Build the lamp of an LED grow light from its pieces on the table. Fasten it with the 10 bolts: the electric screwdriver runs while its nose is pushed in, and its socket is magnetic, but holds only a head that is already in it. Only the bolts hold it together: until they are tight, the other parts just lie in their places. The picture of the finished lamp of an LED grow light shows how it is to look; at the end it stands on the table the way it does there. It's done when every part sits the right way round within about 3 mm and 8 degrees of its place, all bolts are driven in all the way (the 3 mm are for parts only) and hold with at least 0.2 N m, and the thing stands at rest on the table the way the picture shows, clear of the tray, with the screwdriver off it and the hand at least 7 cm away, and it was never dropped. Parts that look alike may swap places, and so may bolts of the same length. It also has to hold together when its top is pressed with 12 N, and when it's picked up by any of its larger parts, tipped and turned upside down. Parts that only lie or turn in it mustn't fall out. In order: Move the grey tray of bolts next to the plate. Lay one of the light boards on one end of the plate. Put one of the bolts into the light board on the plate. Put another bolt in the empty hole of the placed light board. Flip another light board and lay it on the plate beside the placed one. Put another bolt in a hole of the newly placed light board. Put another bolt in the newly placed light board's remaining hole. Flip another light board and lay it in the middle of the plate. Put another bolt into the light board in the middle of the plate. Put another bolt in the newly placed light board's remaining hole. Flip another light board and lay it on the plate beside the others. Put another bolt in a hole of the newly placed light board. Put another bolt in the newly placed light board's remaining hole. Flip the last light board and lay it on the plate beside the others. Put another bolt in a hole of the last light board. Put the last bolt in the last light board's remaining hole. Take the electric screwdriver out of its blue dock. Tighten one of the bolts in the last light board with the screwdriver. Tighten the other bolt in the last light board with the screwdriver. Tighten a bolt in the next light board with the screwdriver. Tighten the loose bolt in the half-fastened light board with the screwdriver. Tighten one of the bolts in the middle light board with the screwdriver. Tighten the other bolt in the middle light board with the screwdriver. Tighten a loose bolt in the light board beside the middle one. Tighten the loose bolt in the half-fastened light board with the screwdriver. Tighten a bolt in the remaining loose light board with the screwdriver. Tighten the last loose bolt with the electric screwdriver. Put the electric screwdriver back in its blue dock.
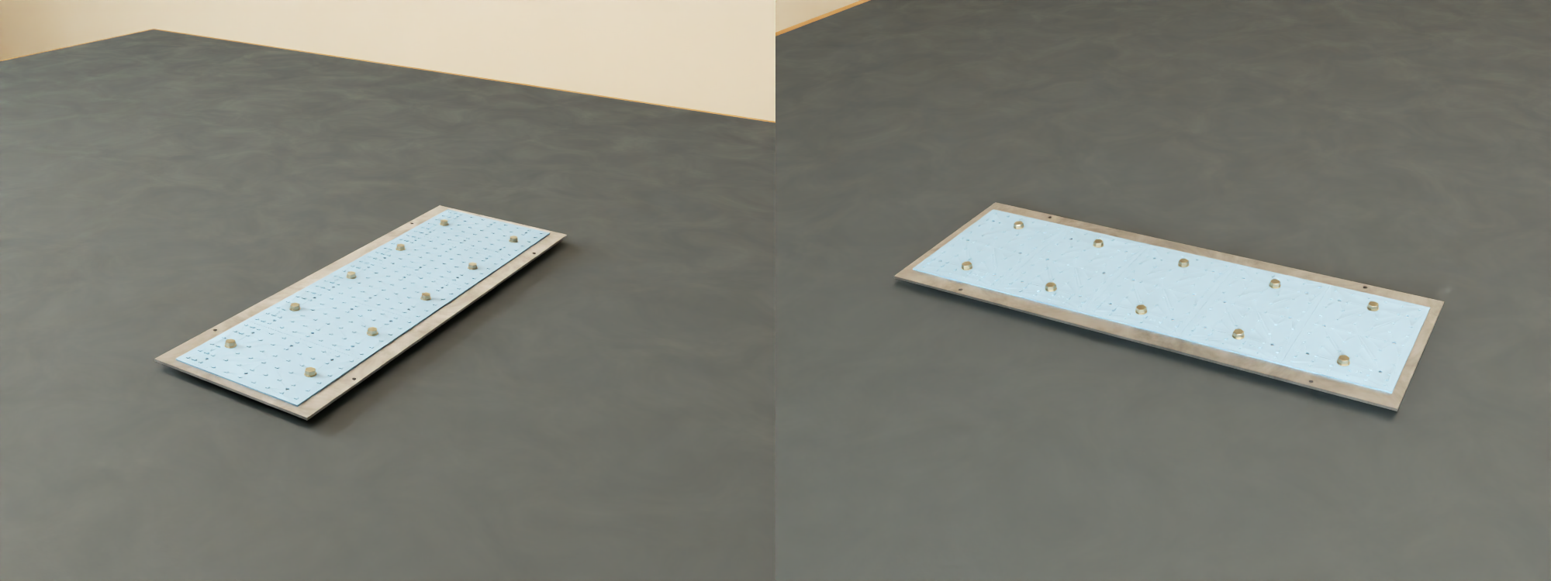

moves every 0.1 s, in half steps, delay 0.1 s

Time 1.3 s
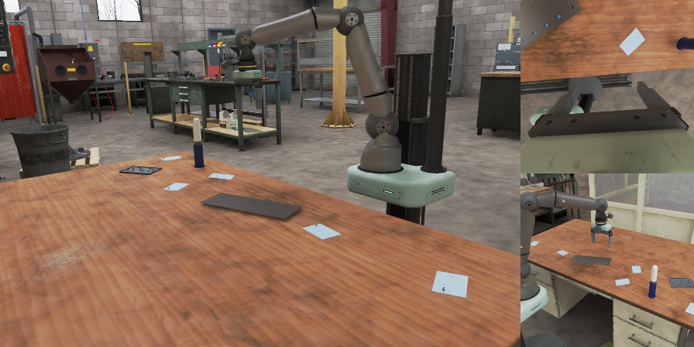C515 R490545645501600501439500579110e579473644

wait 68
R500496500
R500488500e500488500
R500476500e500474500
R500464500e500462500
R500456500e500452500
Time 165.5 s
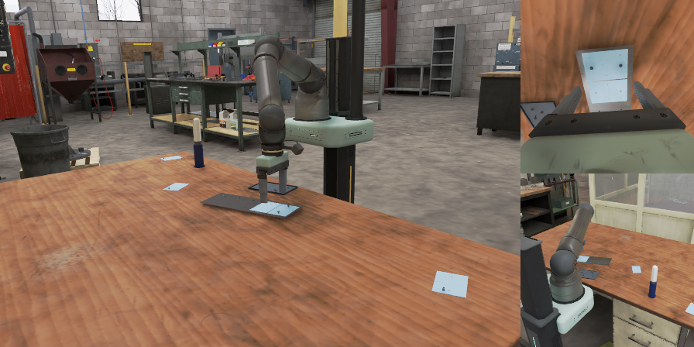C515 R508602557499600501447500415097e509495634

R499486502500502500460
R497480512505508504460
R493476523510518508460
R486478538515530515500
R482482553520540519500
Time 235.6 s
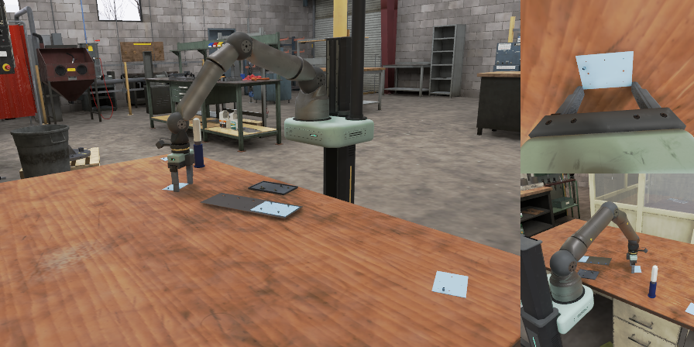C515 R428613626501600500533500594089e483490660

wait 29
R500502500
R500500500
R499492502
R502478501
R502464501
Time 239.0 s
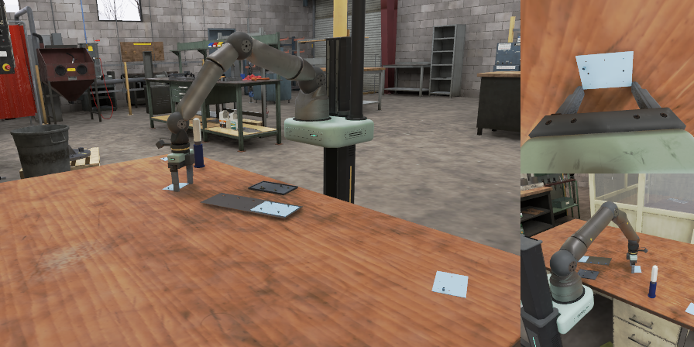C515 R428611626501600500533500594089e484488660

R502454501
R507448503
R518446508
R532450511501504498500
R548460514501510498500
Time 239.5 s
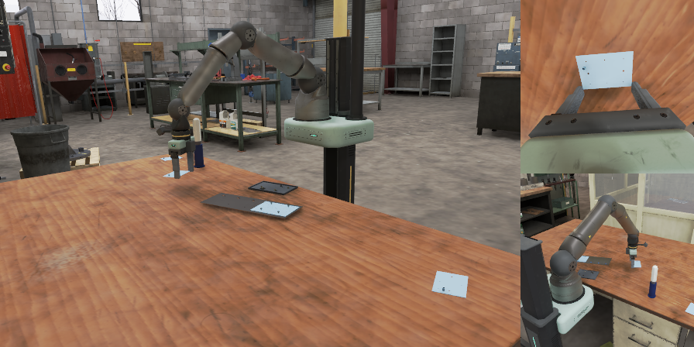C515 R432598627501600499533500594089e489476663

R560474516502522501500
R562484517502536501500
R560492518501550498500
R553496518501560498500
R549496518500564500500
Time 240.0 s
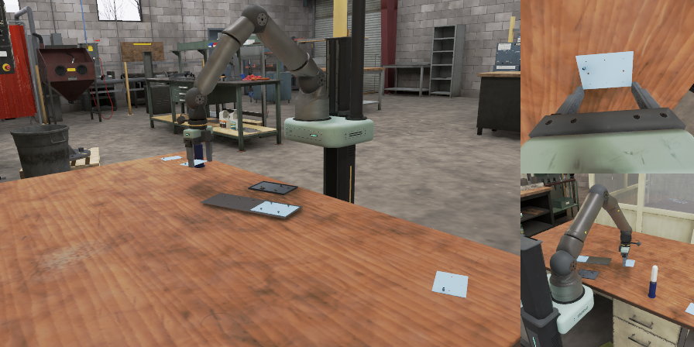C515 R448592632501600500563499578089e501465662

R551498517500564500500e535476493
R552500515498564499500
R550502510494560498500
R545504506485550494500
R538504503471536492500
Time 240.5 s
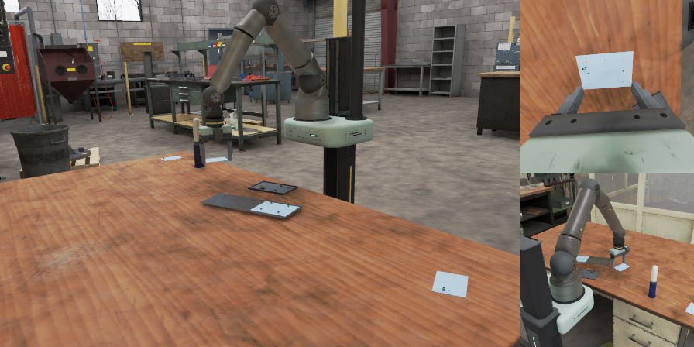C515 R462592635501600496596500528089e508458662

R528504501463522491500
R519500497460508492500e431492608
R516500494457502493500e426506616
R514498493457500495500e421520627
R514498493458498496500e418538641
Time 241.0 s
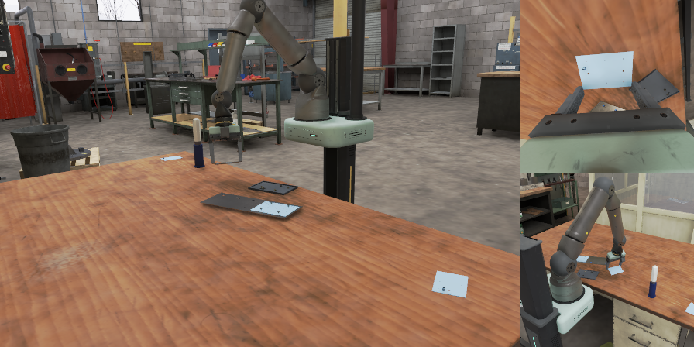C515 R469593635506592460599499513089e490458691

R514498493458498496500e421558647
R513496495455500494500e431574645
R514494493447500493500e436600653
R516492492436498493500
R516490494433500494500
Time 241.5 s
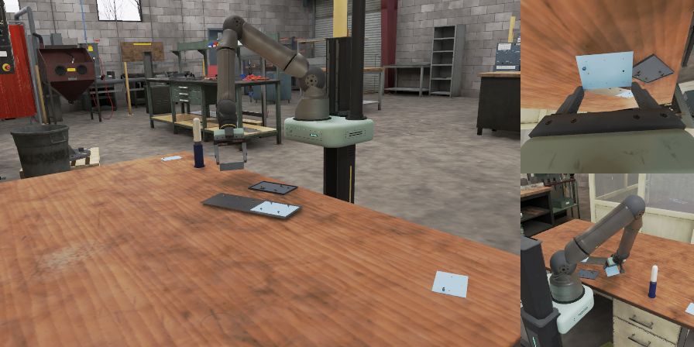C515 R473592632511566425599499513089e472481730

R517492496435500495500
R513500499448500496500
R510510502460500496500
R506518500476500496500
R502522501490500498500
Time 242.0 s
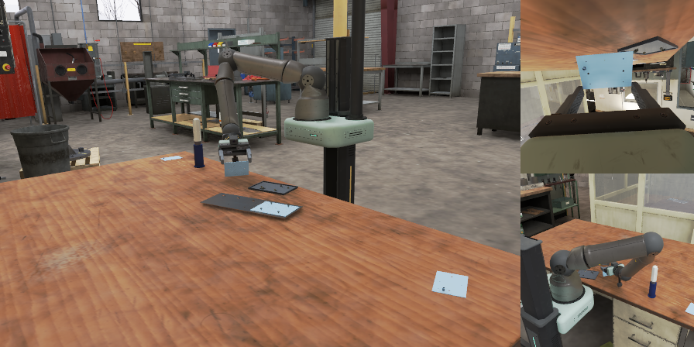C515 R477592632513522403599501513089e467509746

R503518499
R500514500
R497510501
R497508501
R500506506
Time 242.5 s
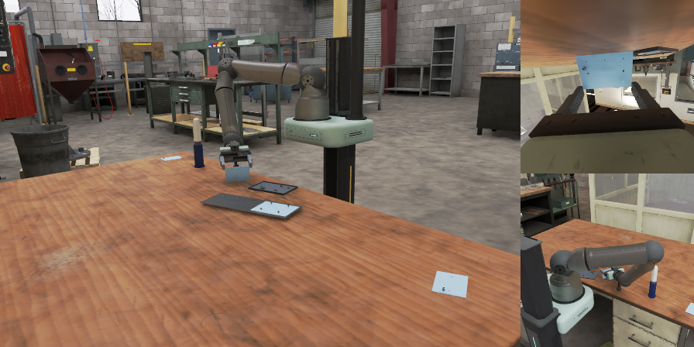C515 R477596632513520403599501513089e466512745

R499504513
R498502514
R496502514
R496502514
R498502514
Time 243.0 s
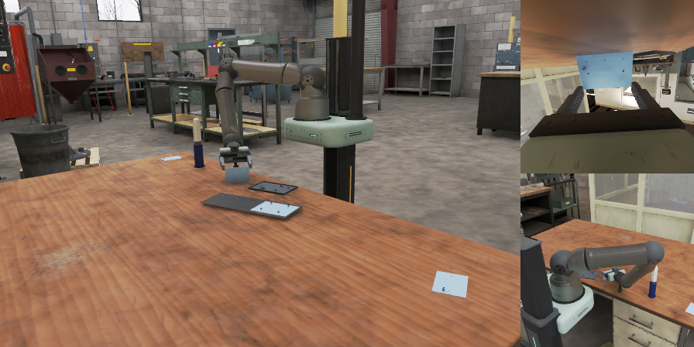C515 R477596635513520403599501513089e467511747

R498502516
R497504518504502500500
R497506518508502501500
R497508518514500502500
R498508516518500503500
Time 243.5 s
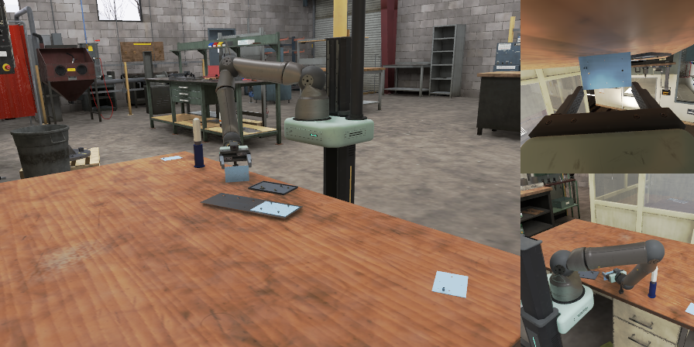C515 R476597640513523403599501513089e468507748

R498510514523500503500
R498512514529500503500
R498512514533500505500
R498512514534500506500
R498514514537500505500
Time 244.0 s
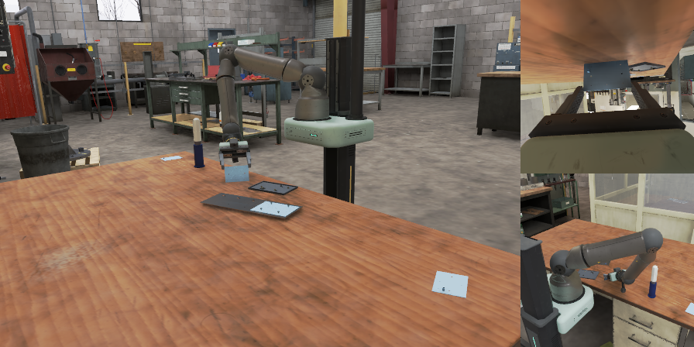C515 R475599644511546412599501513089e470493743

R499514513537500505500
R500514511537500505500
R500516511537500505500
R500516511537498505500
R500516511539498505500
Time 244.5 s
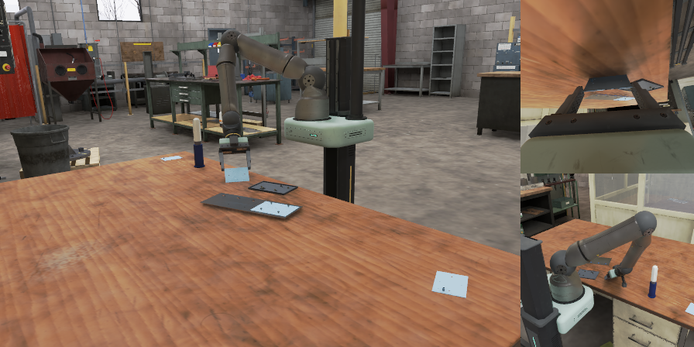C515 R475603648509573433599500513089e473480731

R501518509541500506500
R500518506541500506500
R497516503541500506500
R496514505543500505500
R498514504545500506500
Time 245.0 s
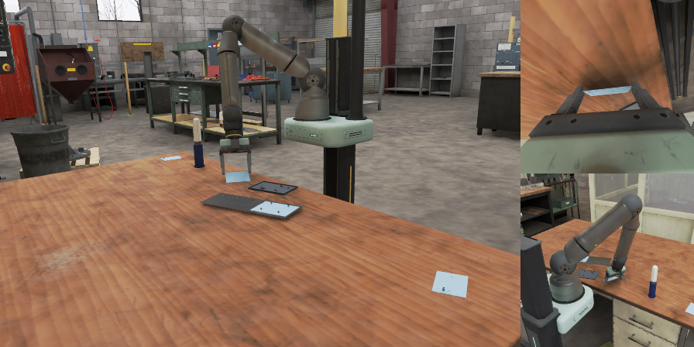C515 R475608650505594465599500514089e477469705

R499514502545500506500
R500512500545500506500e514504419
R500508500529500503500
hold
R499502502
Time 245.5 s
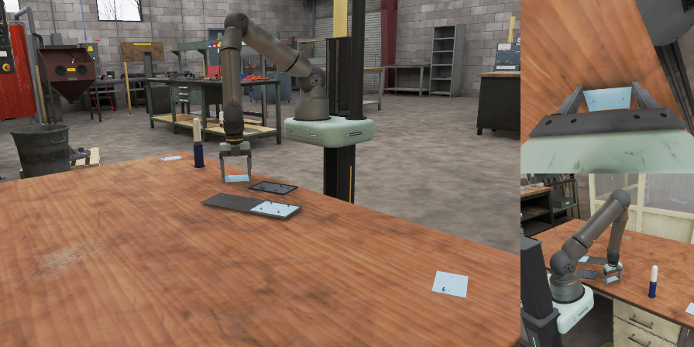C515 R475611651500600499599500514089e481469689

R500502500500500500500
R500502500
hold
hold
hold
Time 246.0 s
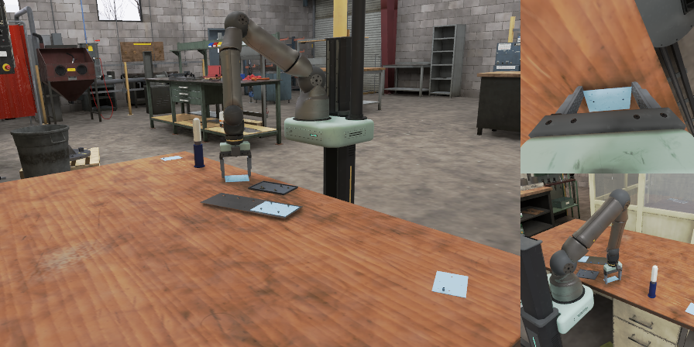C515 R475611651500600498599500514089e481469689

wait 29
R500498500
R500492500
R500480500
R498464499
R497448501
R497438501
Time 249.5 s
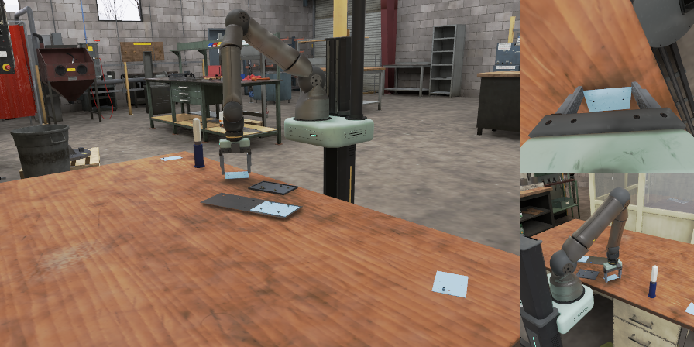C515 R474605651500600499599500514089e483464695

R497440501
R497454501
R497472501
hold
R500498500
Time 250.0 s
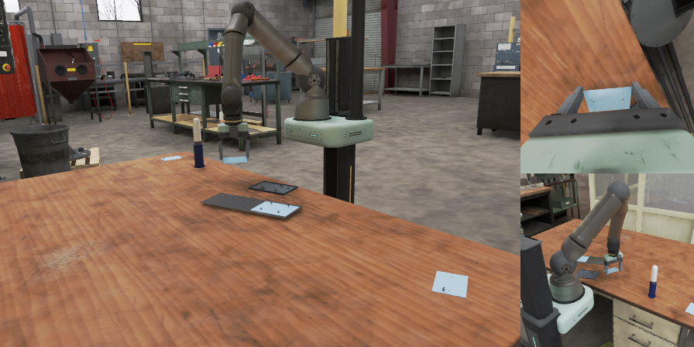C515 R474592652500600499599500514089e487458702

hold
hold
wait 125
R497500497499496502500
R492502488498488506500
R484506476497476512500
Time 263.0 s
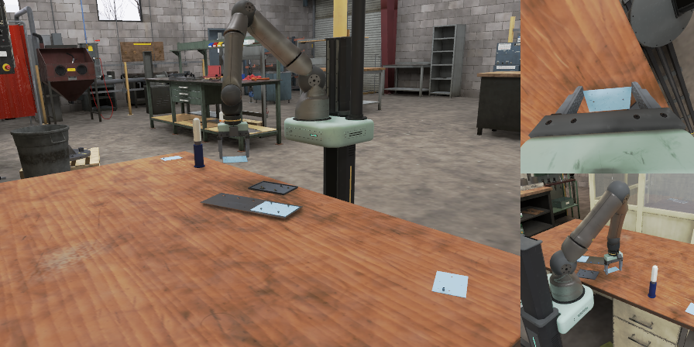C515 R473592651499600498599501516089e487458701

R476508460494462519500
R472506447491452522500
R468502441492446525500
R468498437493442527500
R469496433497442527500
